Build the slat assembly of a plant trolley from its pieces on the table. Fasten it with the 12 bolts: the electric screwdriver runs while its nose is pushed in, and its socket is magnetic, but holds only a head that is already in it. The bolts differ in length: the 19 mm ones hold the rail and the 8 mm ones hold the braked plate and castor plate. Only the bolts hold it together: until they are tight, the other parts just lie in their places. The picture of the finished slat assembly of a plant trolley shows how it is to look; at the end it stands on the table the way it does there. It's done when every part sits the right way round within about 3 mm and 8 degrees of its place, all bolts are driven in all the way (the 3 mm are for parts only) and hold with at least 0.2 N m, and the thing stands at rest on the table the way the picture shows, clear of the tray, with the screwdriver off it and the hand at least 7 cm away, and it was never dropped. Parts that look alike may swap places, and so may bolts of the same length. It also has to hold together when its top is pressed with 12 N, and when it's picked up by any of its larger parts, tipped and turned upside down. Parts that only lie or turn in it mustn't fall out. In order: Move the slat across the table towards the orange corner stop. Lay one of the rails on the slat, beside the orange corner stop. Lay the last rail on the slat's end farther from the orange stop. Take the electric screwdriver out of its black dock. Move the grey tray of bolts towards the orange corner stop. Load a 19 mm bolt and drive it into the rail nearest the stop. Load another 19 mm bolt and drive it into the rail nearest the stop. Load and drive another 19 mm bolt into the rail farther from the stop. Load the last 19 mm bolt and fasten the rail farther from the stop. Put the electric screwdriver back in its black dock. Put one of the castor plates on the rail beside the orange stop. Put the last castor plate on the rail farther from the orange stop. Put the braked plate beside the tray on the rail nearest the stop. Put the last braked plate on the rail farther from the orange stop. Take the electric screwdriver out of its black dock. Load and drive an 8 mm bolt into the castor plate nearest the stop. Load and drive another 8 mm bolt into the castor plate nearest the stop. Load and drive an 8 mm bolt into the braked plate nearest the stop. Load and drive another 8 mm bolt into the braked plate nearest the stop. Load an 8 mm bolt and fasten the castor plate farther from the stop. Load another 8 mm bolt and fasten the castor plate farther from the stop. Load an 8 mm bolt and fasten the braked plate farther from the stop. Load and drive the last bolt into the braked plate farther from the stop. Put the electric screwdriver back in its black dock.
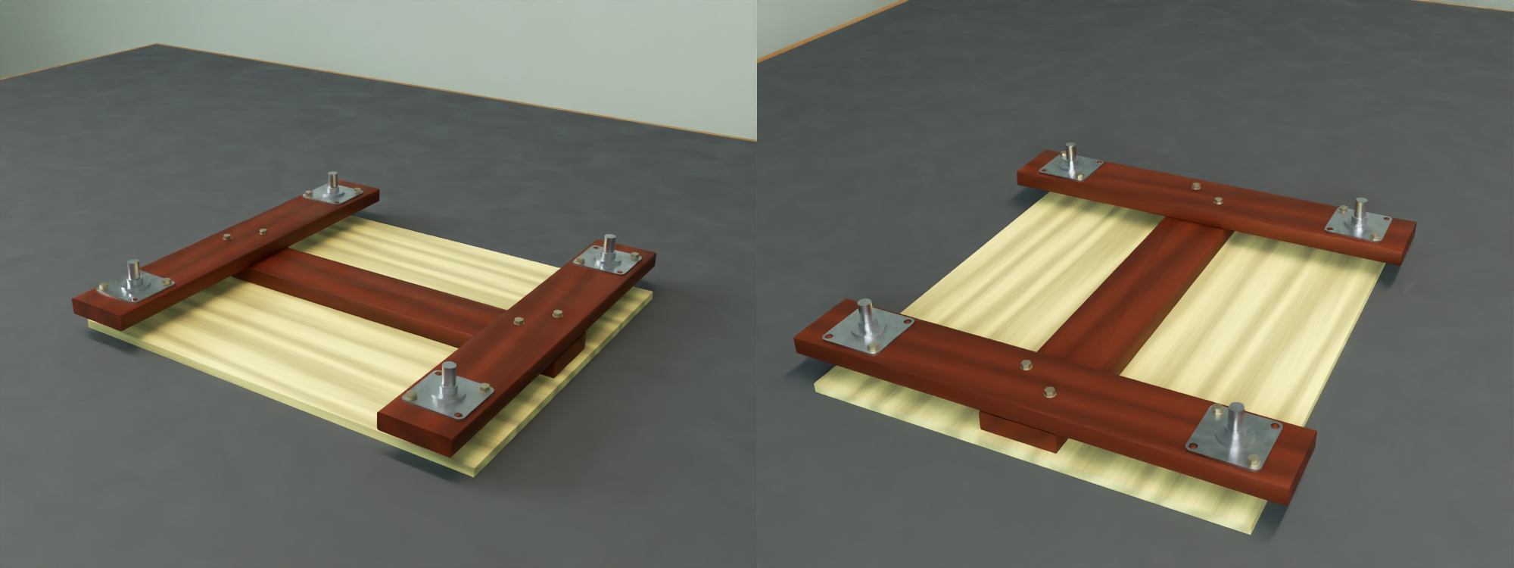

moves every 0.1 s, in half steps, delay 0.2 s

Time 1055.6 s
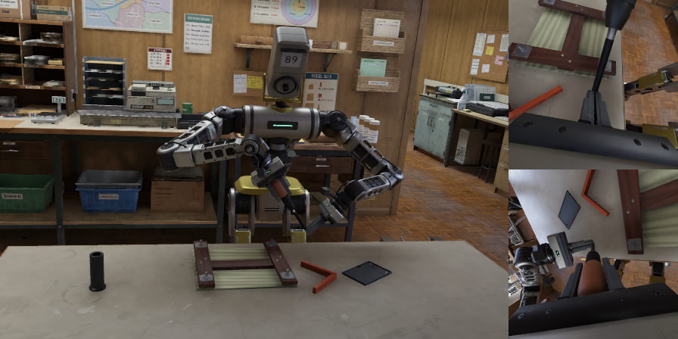C516 R534633635558581507419558489034e435606649 L556664638428569493490500600002e641626697

hold
R500502500
R496494499
R494490501
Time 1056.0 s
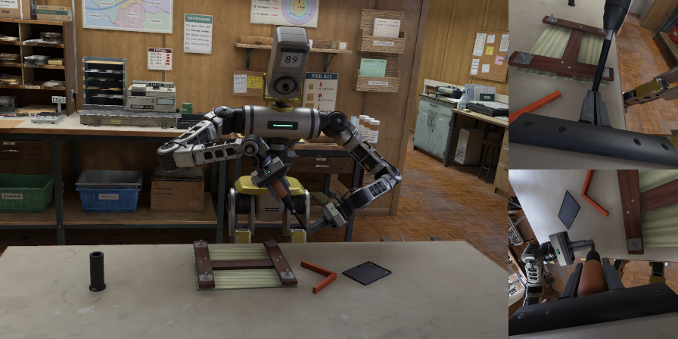C516 R534633635558581507419558489034e435607649 L556664638419559492490500600002e641628702

R497494501
hold
hold
hold
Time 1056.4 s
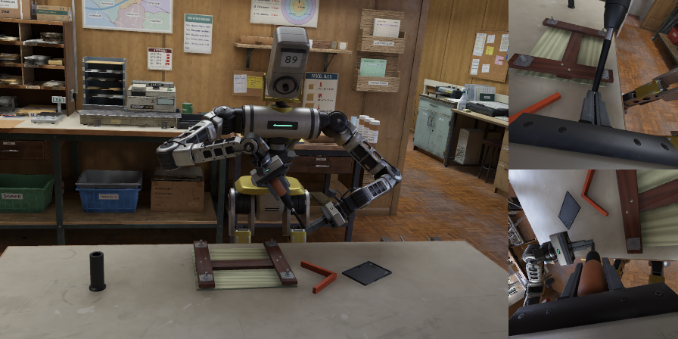C516 R533632636557582506419558489034e434606649 L556664638419558492490500600001e641629702

R500498500 L500500500
hold
hold
hold
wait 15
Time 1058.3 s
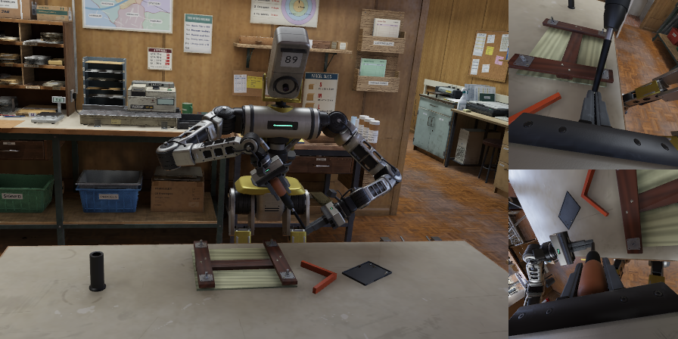C516 R533632635557582506419558489034e434606649 L556664638419557492490500600001e641629702

hold
hold
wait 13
L500500500500500500514
hold
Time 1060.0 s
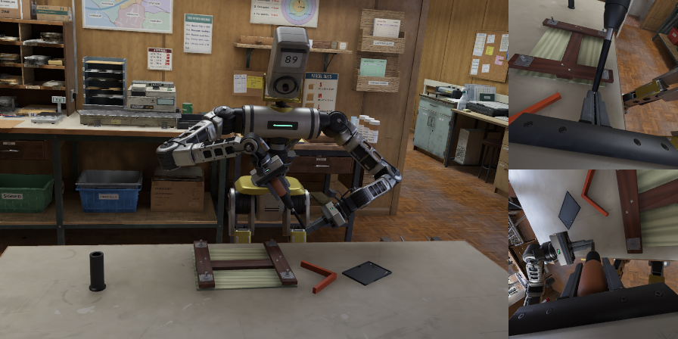C516 R533632635557582506419558489034e434606649 L556664638419557492490500600001e641629702

hold
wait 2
L506496502
R497496501 L514492500
R496494502499500504500e499488497 L530490499501500496500
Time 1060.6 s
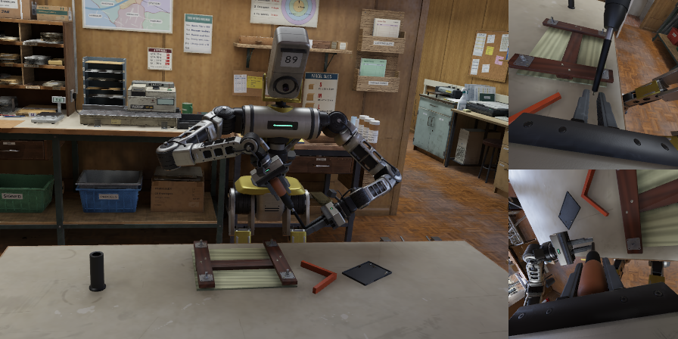C516 R533632635557582506419558489034e434606649 L556664638419557492490500600015e641629702

R494494505499500509500 L545494494502498489497
R494498513498500521500 L564504488506496477507
R492502519497500532500 L581518480508494467500
R490506525496500545500 L594528472508492457500
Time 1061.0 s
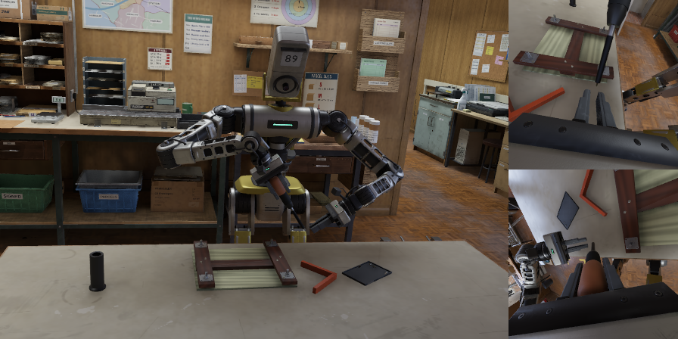C516 R533631636555584506417555489034e435604648 L562662637421560492490500599012e643625703

R488512528494500552500 L601536469508492452496
R490512529494500552500 L607536467511490449500
R492508526497500544500 L609534465511490449495
R496502519499500530500e553468478 L609530465509490448500
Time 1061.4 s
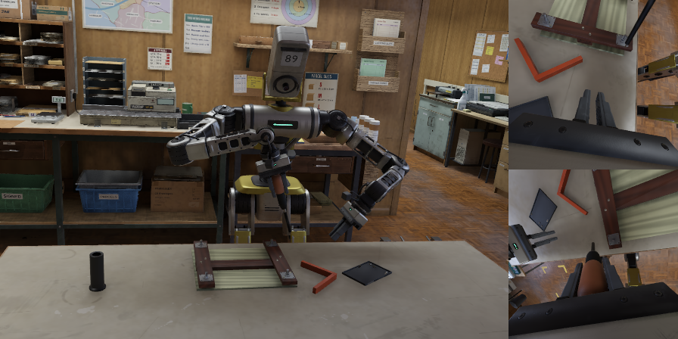C516 R531633641526596503404526487034e446598640 L581667632442581492484498599012e647619699

R497500512498500518500 L607528467509490448495
R497500505497500508500 L596526469508492452500
L581526473508494460500
R500498500 L558518482505496472500
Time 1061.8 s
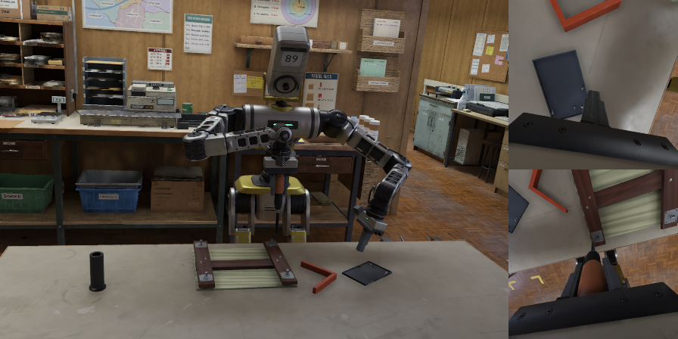C516 R529634645502600500401502487034e458592635 L604674624477597496476499597000e646615693

L536510490502498482500
L515504496501498491500
hold
hold
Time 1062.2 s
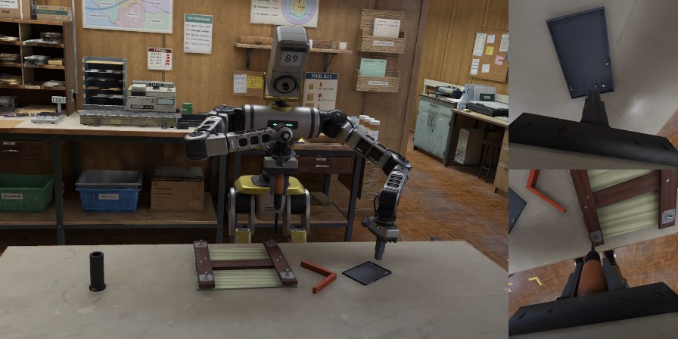C516 R529634646501600500401501487034e459592635 L618678620499600500472500596000e644614687

hold
hold
hold
hold
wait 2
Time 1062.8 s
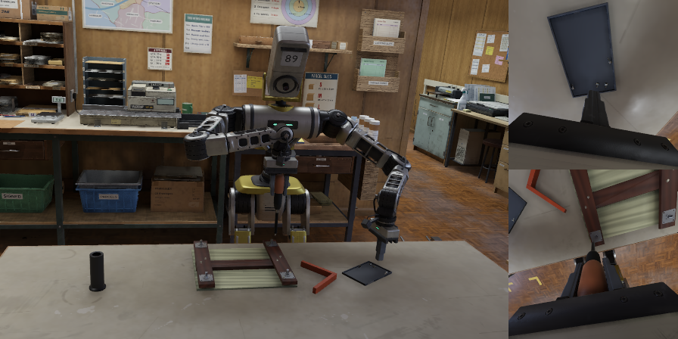C516 R529634646501600500401501487034e459592635 L618678620500600500472500596000e643614687

hold
hold
hold
hold
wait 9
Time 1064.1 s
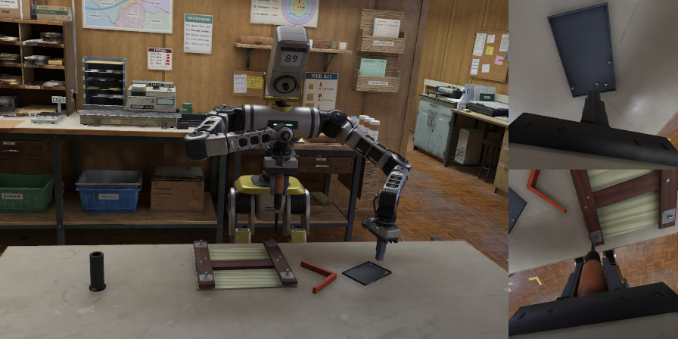C516 R529634646501600500401501487034e459592635 L618678620500600500472500596000e643614687

hold
hold
hold
hold
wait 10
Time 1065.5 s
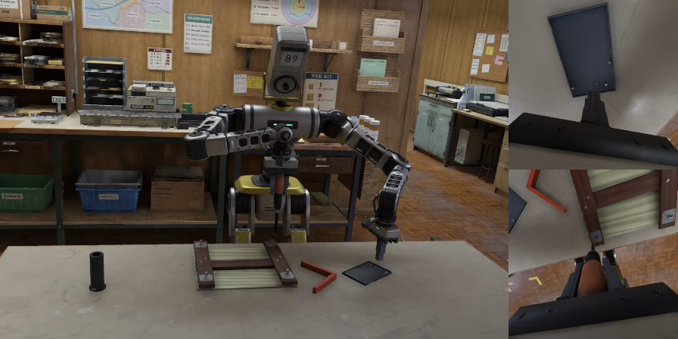C516 R529634646501600500401501487034e459592635 L618678620500600500472500596000e643614687

hold
hold
hold
hold
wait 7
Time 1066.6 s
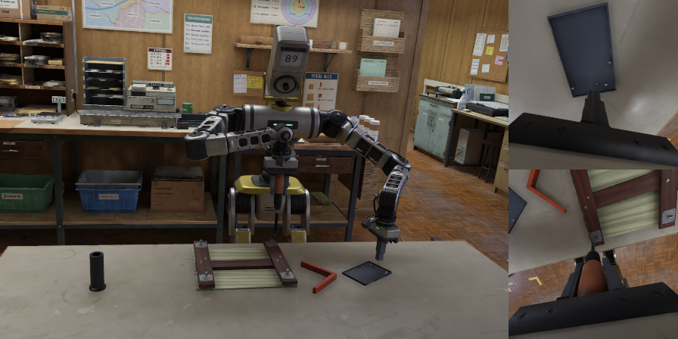C516 R529634646501600500401501487034e459592635 L618678620500600500472500596000e643614687

hold
hold
hold
hold
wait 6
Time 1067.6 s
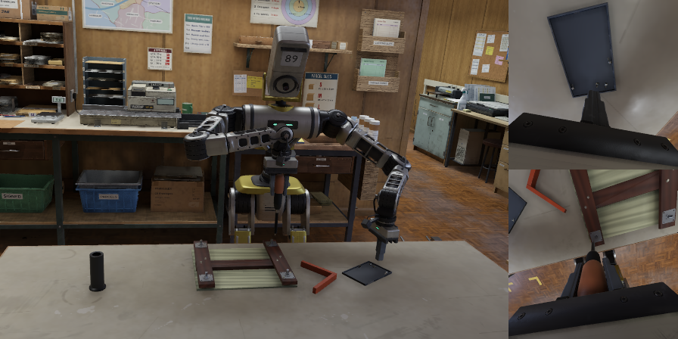C516 R529634646501600500401501487034e459592635 L618678620500600500472500596000e643614687

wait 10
L500502500
L494508498
L488516497
L486522495
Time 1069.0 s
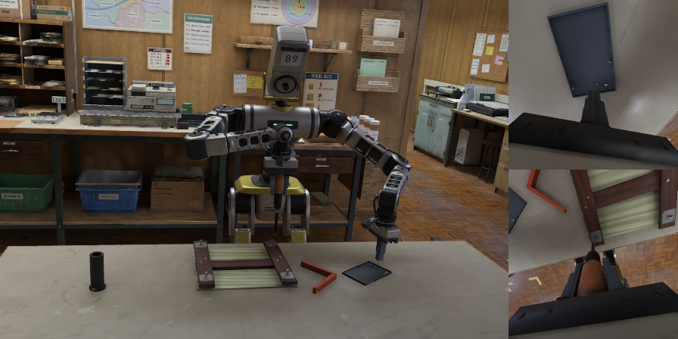C516 R529634646501600500401501487034e459592635 L618679620500600500472500596000e643614687

L488524497500498500500
L493522500
L500516500
L500510500
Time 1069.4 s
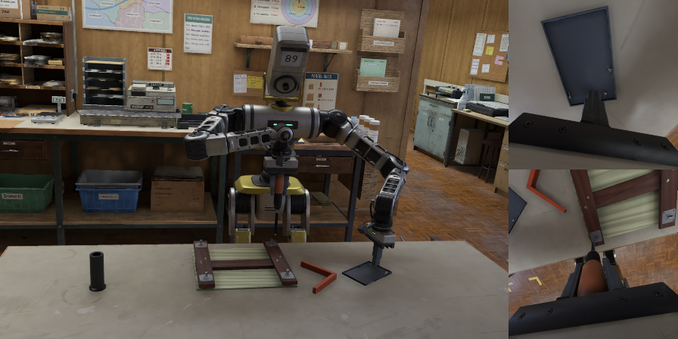C516 R529634646501600500401501487034e459592635 L615683619500600500471500596000e641617686

hold
L499506502
hold
hold
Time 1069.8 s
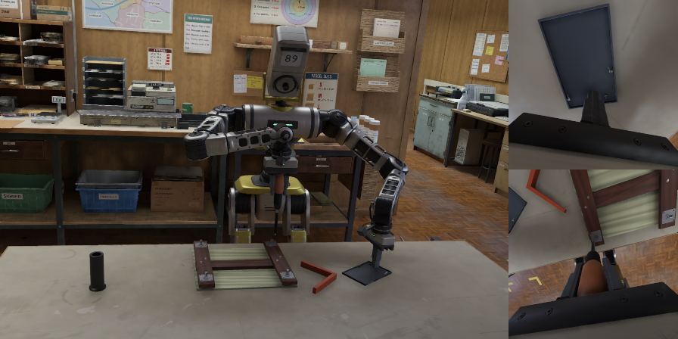C516 R529634646501600500401501487034e459592635 L615685619500600500471500596000e641617685

hold
hold
hold
hold
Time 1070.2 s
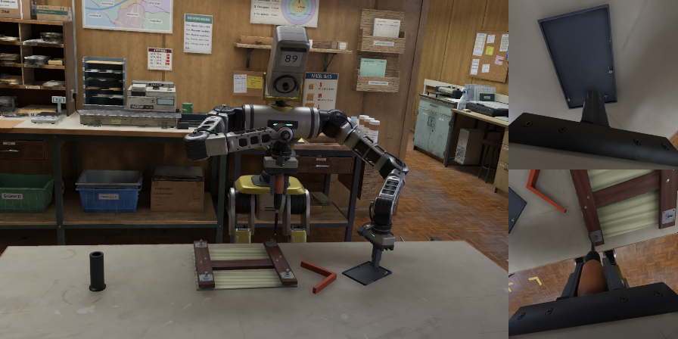C516 R529634646501600500401501487034e459592635 L615685619500600500471500596000e641617686

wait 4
L497506501
L494506498
L489506498
L485506497
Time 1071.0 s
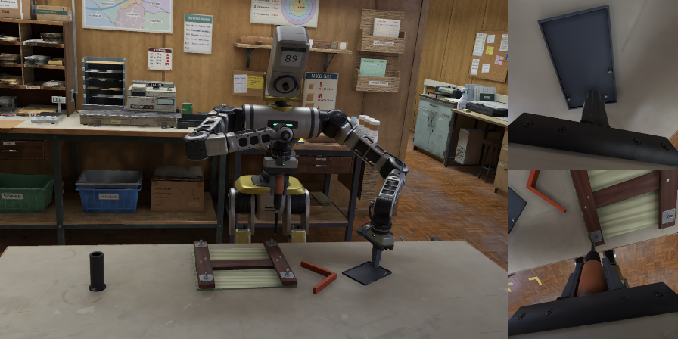C516 R529634646501600500401501487034e459592635 L614685619500600500471500596000e641617685

L483506496
L483506496
L484506499
L482506498
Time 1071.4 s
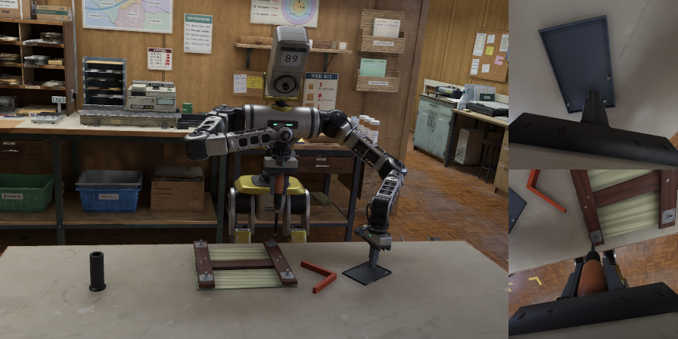C516 R529634646501600500401501487034e459592635 L612685618500600500471500596000e639618684

L482506498
L482506498
L485506497
L487506498
